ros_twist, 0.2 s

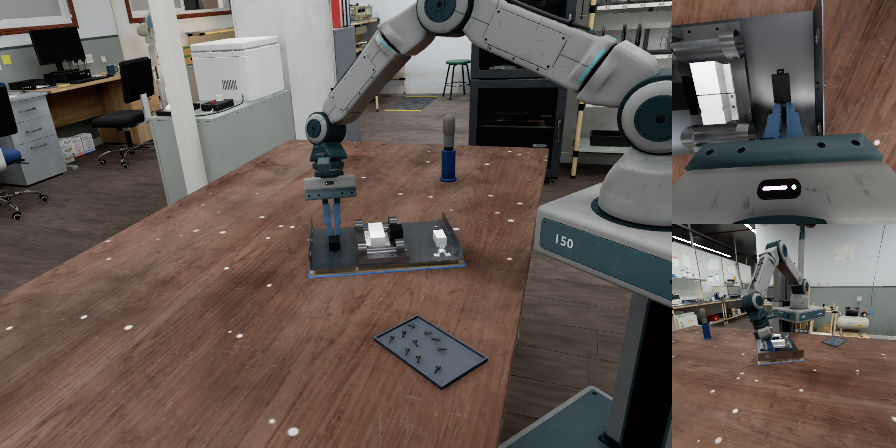R 367 -491 36, 16 28 -95, 86 -51 0, 6. Base. Camera 864 394 497, -45 -80 -40, -85 52 -7

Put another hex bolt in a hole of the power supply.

twist: {linear: {x: 0.001, y: -0.002, z: -0.008}, angular: {x: 0.00, y: 0.00, z: 0.00}}
gripper: {position: 0.005}
cmd_vel: {linear: {x: 0.000, y: 0.000}, angular: {z: 0.00}}
